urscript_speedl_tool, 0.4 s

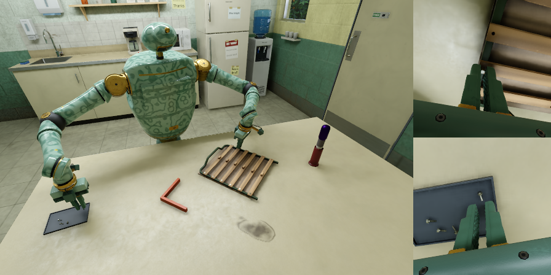R -532 656 514, 0 100 0, 92 0 40, 10. L 160 656 894, -15 98 10, -56 0 -83, 6. Base. Camera 692, -2 55 83, 100 3 0

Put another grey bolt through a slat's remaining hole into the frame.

speedl(in_tool([0.000, 0.000, 0.000, 0.00, 0.00, 0.00]), a=5) # right
rq_move(232) # right
speedl(in_tool([-0.003, 0.000, 0.003, 0.00, 0.00, 0.00]), a=5) # left
rq_move(247) # left
set_base([0.000, 0.000, 0.000])
